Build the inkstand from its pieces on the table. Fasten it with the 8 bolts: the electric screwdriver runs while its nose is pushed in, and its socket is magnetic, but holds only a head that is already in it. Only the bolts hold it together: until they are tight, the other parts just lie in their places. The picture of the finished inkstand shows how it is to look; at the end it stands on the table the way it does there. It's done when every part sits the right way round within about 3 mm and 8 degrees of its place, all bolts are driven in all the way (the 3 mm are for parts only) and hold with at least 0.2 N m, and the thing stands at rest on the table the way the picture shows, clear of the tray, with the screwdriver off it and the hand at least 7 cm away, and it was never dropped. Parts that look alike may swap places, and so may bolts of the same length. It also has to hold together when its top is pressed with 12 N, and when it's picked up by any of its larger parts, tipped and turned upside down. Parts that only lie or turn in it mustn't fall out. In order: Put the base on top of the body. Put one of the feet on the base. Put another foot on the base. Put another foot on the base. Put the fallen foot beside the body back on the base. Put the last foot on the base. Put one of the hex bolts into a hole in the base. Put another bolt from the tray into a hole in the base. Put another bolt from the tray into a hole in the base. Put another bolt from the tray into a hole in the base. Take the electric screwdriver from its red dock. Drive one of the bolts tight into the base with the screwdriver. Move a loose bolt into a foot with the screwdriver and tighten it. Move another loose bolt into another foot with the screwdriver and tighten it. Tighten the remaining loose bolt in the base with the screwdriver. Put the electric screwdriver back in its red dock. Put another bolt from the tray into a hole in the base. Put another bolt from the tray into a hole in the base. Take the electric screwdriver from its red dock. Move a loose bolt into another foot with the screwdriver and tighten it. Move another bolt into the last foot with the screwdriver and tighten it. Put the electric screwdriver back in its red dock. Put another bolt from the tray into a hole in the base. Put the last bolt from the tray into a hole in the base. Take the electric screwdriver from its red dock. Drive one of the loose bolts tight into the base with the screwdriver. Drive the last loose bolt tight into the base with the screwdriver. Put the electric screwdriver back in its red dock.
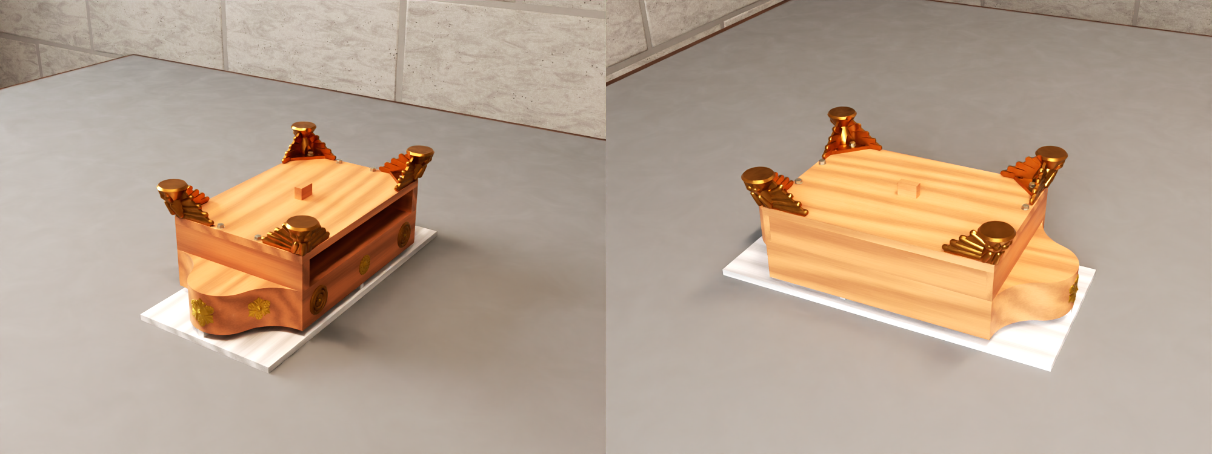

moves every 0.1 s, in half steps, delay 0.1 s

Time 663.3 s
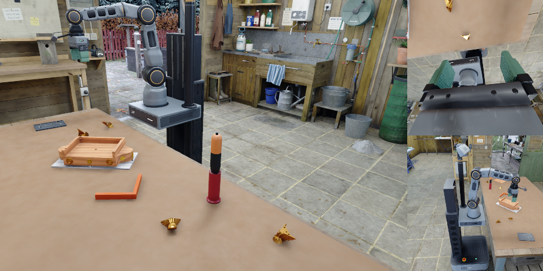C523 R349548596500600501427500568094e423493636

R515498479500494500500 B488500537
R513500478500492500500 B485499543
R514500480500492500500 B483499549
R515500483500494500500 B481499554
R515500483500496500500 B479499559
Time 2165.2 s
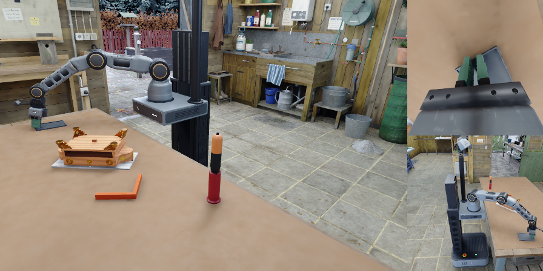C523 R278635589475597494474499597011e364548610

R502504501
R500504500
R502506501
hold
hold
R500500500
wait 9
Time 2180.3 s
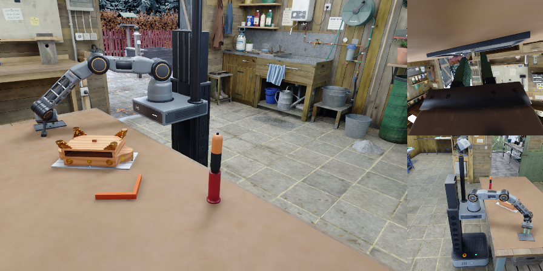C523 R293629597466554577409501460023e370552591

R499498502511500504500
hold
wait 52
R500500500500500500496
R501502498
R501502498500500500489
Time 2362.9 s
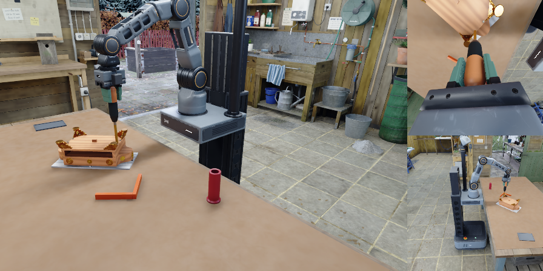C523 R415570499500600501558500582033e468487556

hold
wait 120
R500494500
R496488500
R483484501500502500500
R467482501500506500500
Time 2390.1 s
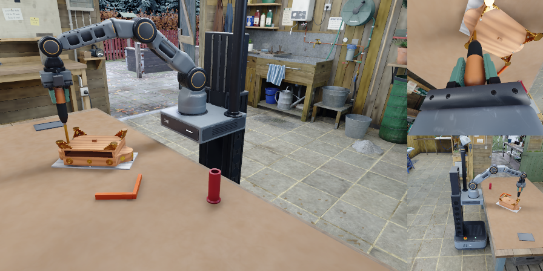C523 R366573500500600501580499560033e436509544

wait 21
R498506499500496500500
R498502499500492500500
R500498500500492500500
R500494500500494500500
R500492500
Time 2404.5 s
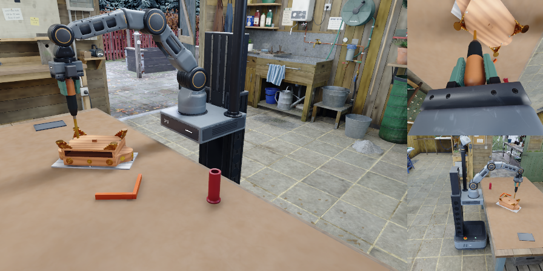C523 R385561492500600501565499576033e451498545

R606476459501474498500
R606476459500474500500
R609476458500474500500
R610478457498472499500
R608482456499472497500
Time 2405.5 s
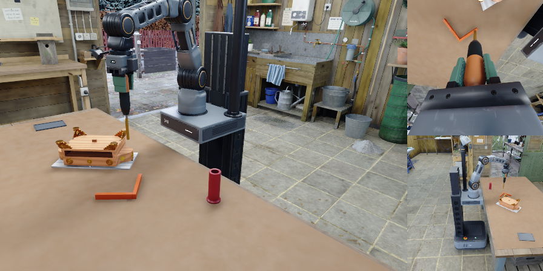C523 R441553470499600501523499597033e475489546

R607500455498474499500
R606502456499474497500
R606504456501474498500
R608506456500474500500
R608508456500474500500
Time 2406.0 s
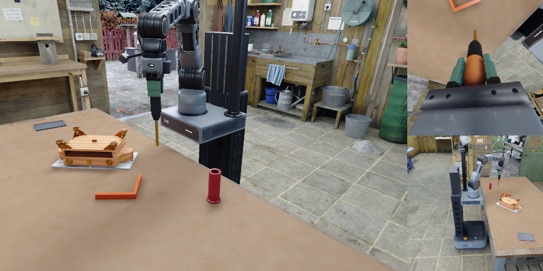C523 R468554458499600501499499600033e482491540

R607510457498472499500
R607512455498472499500
R606512456500474500500
R600514458500476500500
R589518465500478500500
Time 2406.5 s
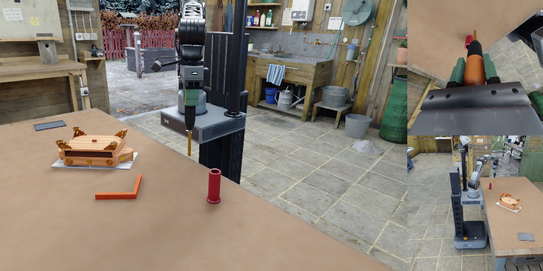C523 R496557447499600501475499597033e491497530

R572522473499482497500
R552520480499486497500
R533518487500492500500
R515512495500496500500
R504508500
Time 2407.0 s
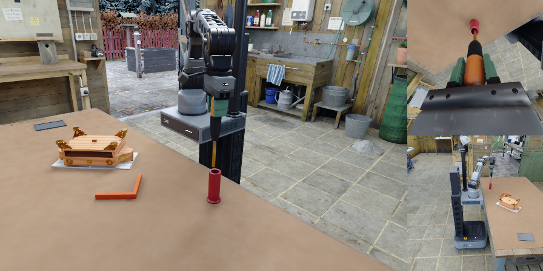C523 R511562441499600501463499593033e496502524

hold
hold
hold
hold
R500498500
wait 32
R500500500
R500504500
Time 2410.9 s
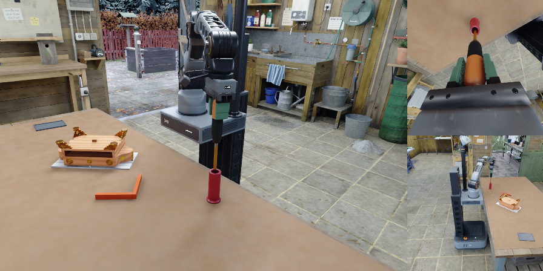C523 R511563441499600501463499593033e496502524

R500512500
R500520500
R500532500
R500542500
R500552500
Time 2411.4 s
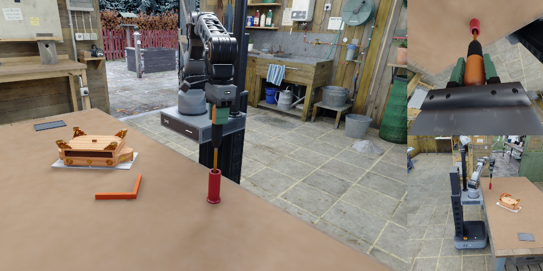C523 R511569441499600501463499593033e496504523

R499558502
R499558502
R501556503
R502548501
R500534500
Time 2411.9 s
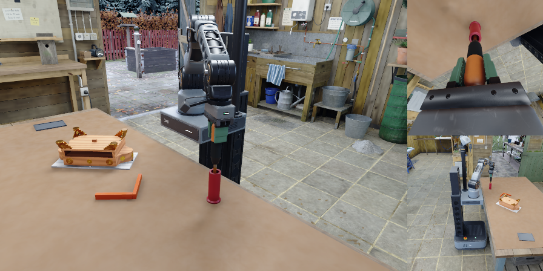C523 R511585441499600501463499593033e497507520

R500518500
R499506502
hold
hold
hold
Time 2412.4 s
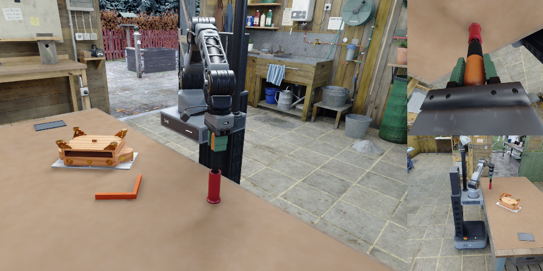C523 R511588441500600501463499593033e497507519

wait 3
R500498500
R500500500
R500502500
R499504502
R499506502
R500506500
R500508500
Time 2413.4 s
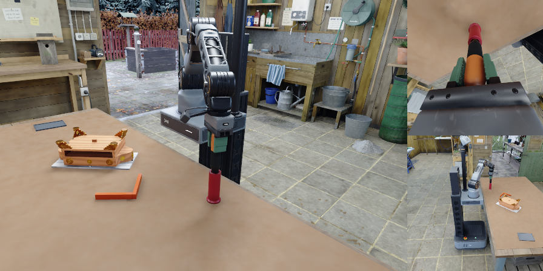C523 R511590441500600501463499593033e497508518

R500508500
R500506500
R500504500
R500504500
R500498500
hold
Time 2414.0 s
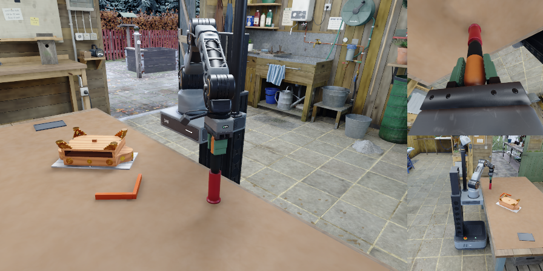C523 R511591441499600501463499593033e497508518

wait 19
R500500500500500500515
hold
hold
hold
hold
hold
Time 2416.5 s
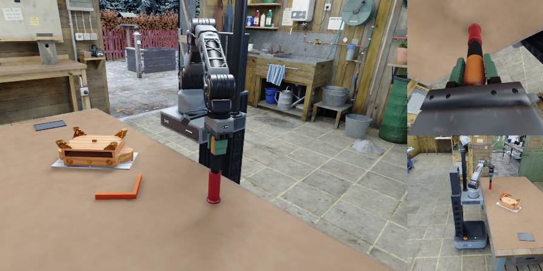C523 R511591441499600501463499593044e497509518

hold
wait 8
R500498500
R498488499
R498474499
R500454500
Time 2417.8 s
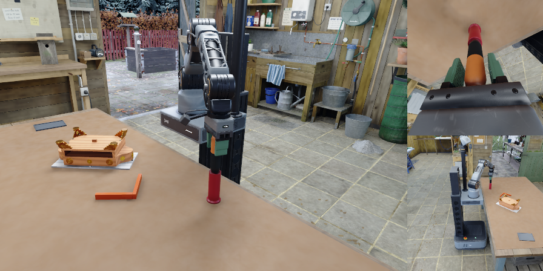C523 R511590441499600501463499593048e497508519

R502440501
R502434501
R500436500
R500450500
R500468500
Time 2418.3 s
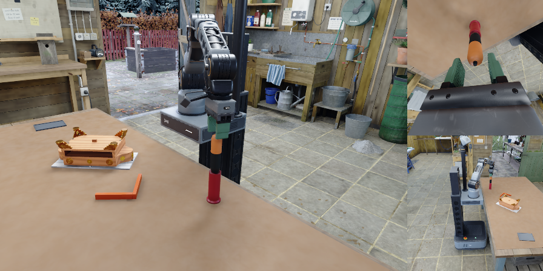C523 R511575441499600501463499593048e496504522

R499486502
hold
hold
hold
hold
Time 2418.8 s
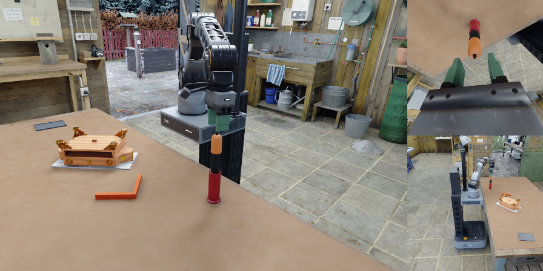C523 R511572442499600501463499593048e496504523

hold
hold
hold
hold
hold
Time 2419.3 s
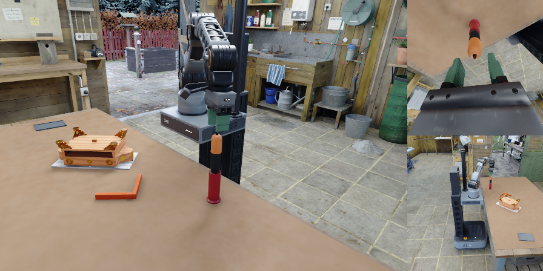C523 R511572442499600501463499593048e496504523

done
